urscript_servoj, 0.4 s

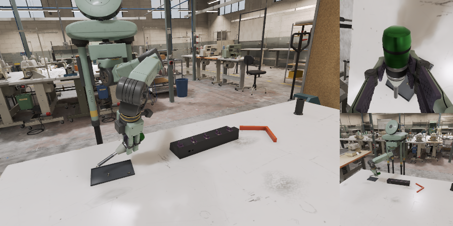R joints -29 106 108 66 51 101 -141, 756 -40 92, -45 -5 -89, 85 29 -44, 37. Torso joints 613. Base. Camera 1391 -131 429, -87 36 -34, 40 92 -6
servoj([-0.5035, 1.8460, 1.8909, 1.1546, 0.8910, 1.7685, -2.4538])
rq_move(177)
set_torso([0.613])
set_base([0.000, 0.000, 0.0000])

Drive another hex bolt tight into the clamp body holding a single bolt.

servoj([-0.7657, 1.9150, 1.7403, 1.5062, 1.0352, 1.4612, -2.1864])
rq_move(212)
